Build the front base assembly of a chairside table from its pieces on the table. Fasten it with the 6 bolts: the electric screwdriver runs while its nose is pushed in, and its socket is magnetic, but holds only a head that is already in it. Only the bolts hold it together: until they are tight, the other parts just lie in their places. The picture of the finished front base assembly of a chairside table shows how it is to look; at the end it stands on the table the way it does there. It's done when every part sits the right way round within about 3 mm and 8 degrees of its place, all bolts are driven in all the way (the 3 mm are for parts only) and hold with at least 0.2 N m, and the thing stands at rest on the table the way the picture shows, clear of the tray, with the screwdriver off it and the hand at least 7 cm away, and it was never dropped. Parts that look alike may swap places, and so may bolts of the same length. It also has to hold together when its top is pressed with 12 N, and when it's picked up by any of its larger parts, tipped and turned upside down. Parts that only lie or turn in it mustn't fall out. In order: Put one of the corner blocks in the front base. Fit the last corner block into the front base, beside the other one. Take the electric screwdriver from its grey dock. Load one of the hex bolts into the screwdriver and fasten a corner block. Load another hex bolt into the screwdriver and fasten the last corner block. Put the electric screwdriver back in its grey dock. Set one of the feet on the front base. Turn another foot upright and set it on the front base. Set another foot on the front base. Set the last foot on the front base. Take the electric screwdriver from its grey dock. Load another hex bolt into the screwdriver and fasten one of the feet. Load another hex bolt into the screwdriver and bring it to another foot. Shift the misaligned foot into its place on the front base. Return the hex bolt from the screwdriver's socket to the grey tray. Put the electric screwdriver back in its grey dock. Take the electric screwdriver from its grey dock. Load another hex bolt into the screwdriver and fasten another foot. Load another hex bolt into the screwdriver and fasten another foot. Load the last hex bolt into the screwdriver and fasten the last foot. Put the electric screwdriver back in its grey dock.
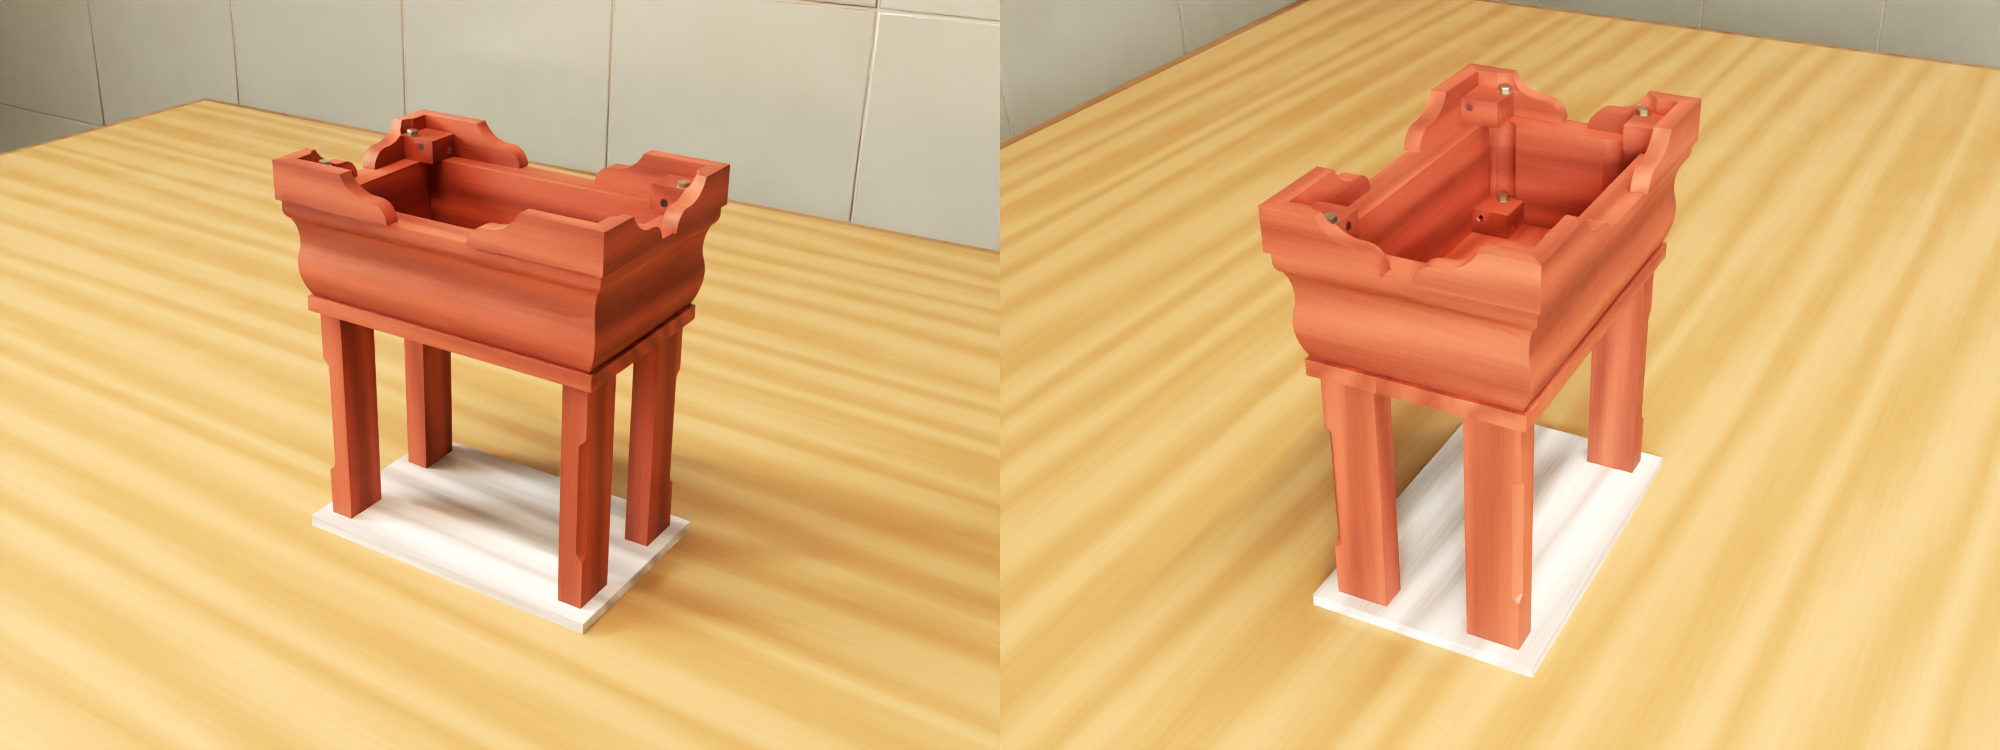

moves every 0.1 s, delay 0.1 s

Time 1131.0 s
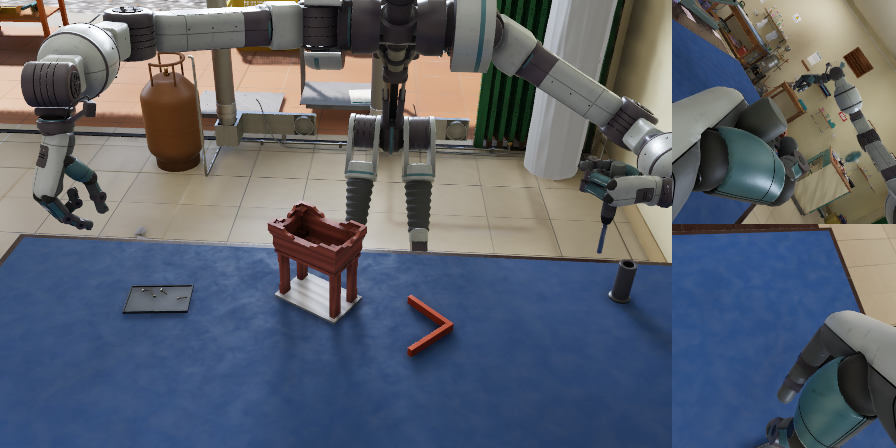C533 R379679533542588521441544433008t522538653i523579655m509555593e376631654 L630683582430501571571498570000t547420625i530448580m507450580e694698673

Lt497484488 B500492500
Lm500494493 B500491500
B500490500
B500489500
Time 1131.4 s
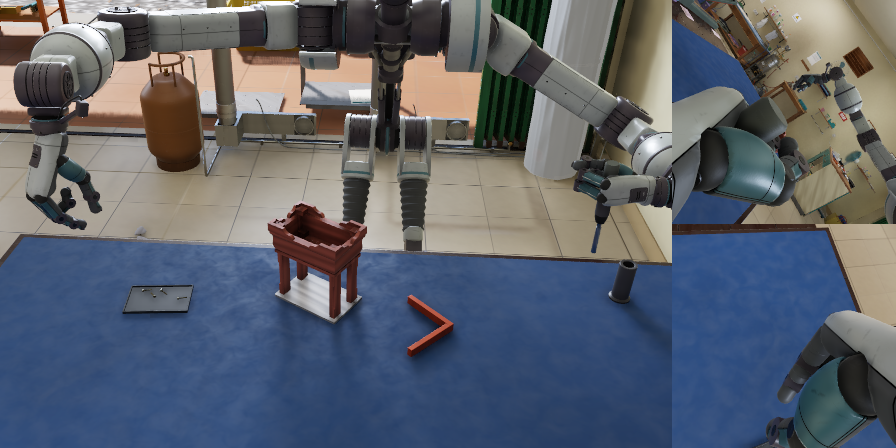C533 R376679533542588521441544433008t522538653i523579655m509555593e372631655 L626683582430501571571498570000t548420626i530448580m507450580e690698673

B500489500
Lt496484487 B500489500
Lm501494493 B500489499
B500489500
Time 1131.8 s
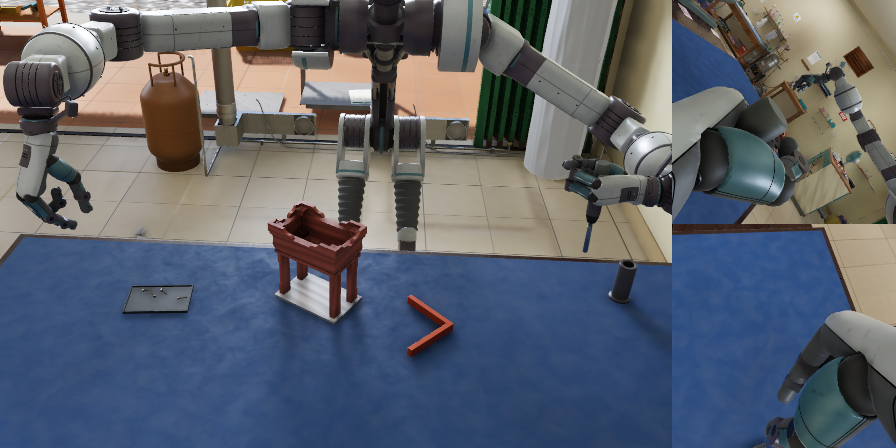C533 R371679534542588521441544433008t522538653i523579655m509555593e368631655 L621683583430501571571498570000t548420626i530448580m508450580e685698674

B500489500
B500490500
B500490499
B500491500
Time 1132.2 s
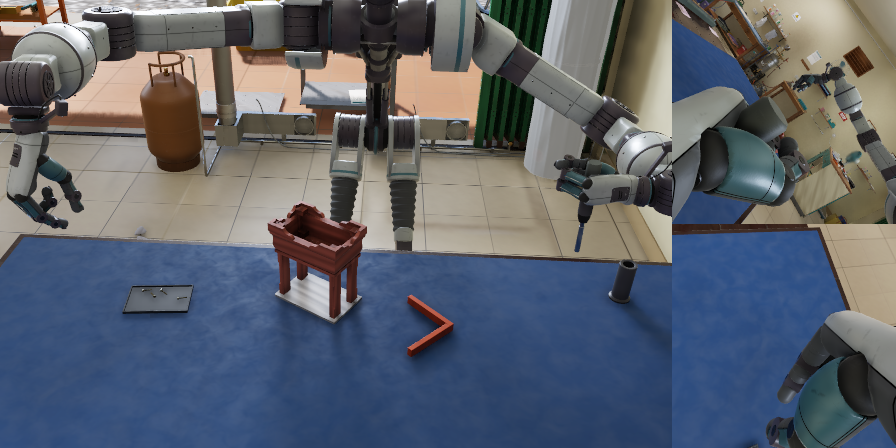C533 R366679534542588520440544433008t522538653i523579655m509555593e364631656 L617683583430501571571498570000t548420626i530448580m508450580e681698674

Li500497484m500494493 B500492500
B500493500
B500494500
B500495500
